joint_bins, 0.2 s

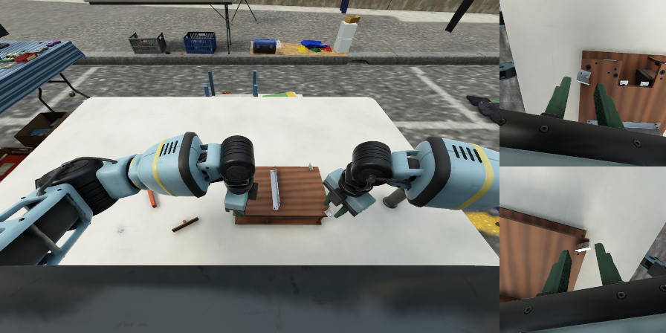R joints 97 57 -97 122 -105 79 -51, 388 -248 118, 0 1 -100, -88 -48 -1, 34. L joints 85 18 -81 109 69 -99 -13, 385 26 133, -1 1 -100, 98 -18 -1, 34. Torso joints 461. Base. Camera 155 0 611, 62 0 -78, 0 -100 0

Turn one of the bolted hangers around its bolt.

123 127 126 126 123 124 128 80 128 128 128 128 128 128 128 78 128 128 128 128
